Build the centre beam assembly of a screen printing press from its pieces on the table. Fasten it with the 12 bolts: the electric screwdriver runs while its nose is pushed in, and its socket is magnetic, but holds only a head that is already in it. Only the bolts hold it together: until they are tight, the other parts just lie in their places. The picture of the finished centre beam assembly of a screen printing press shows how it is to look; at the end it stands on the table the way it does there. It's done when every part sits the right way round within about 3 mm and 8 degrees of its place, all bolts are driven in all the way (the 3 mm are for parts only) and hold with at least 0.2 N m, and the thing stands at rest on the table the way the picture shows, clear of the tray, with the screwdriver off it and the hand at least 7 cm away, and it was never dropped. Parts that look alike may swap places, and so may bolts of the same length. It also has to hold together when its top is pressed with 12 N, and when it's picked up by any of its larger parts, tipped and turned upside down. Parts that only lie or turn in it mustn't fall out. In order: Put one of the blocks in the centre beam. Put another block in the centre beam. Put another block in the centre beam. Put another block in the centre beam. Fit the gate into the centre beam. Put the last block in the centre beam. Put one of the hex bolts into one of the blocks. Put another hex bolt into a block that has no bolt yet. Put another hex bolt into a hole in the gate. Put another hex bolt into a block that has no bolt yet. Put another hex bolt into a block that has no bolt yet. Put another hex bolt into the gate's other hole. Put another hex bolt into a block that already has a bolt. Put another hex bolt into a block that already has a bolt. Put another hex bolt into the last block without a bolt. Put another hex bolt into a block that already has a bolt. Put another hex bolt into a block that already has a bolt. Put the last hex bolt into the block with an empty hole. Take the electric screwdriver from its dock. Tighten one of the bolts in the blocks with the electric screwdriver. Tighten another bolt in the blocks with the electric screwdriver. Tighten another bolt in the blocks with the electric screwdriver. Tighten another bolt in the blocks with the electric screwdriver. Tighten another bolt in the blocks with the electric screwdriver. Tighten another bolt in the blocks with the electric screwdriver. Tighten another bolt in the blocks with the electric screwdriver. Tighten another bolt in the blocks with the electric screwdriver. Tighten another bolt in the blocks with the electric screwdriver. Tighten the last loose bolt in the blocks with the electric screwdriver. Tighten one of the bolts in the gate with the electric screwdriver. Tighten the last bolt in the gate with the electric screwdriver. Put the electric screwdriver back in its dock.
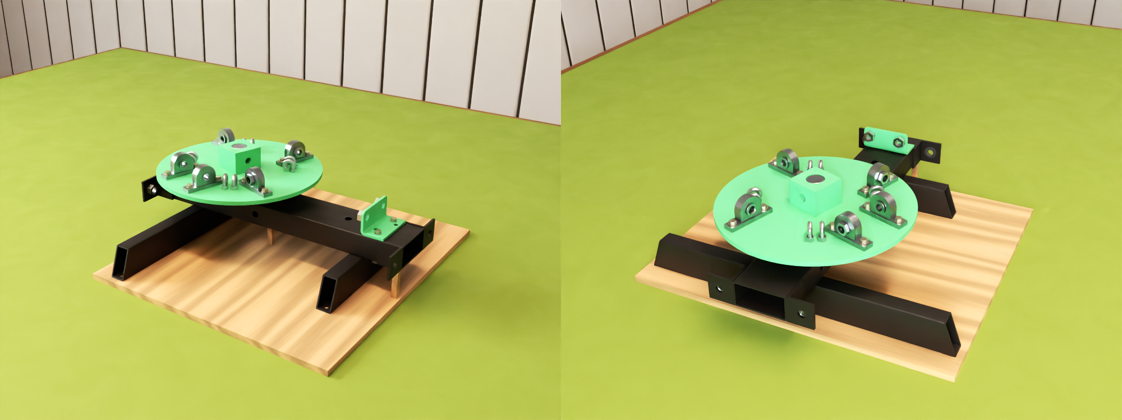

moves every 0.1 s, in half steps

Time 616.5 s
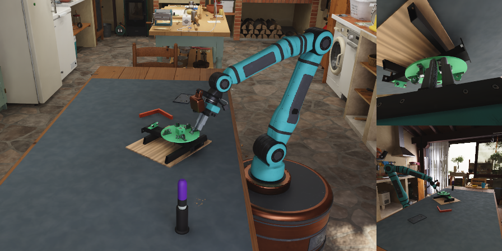C526 R512690639459586471556499417010

hold
hold
hold
hold
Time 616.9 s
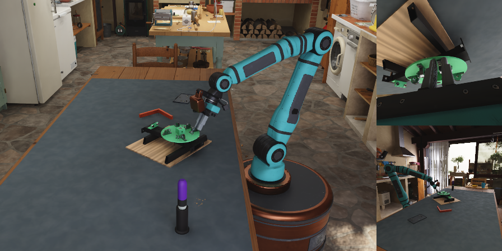C526 R512690639459586471556499417010

hold
hold
hold
hold
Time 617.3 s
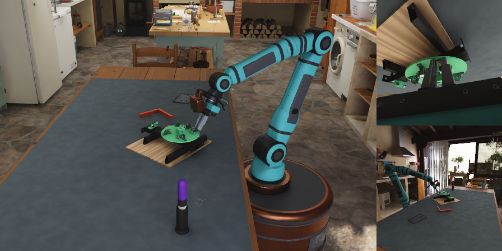C526 R512690639459586471556499417010

hold
hold
hold
hold
